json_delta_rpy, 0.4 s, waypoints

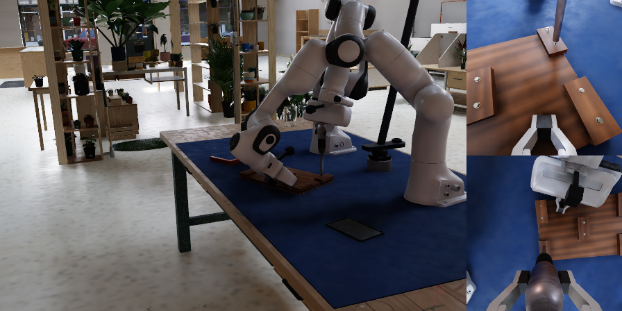R 311 76 205, 33 12 -94, 34 -94 0, 34. L 447 69 30, -77 -7 -64, -10 100 0, 0. Camera 1181 1678 610, -30 -92 -26, -95 32 -3

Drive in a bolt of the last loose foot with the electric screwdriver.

{"right": {"position": {"x": 0.2, "y": -0.9, "z": -4.3}, "rotation": {"roll": -0.2, "pitch": -0.4, "yaw": 0.0}, "grip": 0.00}, "left": {"position": {"x": -1.4, "y": 0.7, "z": -4.0}, "rotation": {"roll": -0.1, "pitch": 0.1, "yaw": -0.1}}}
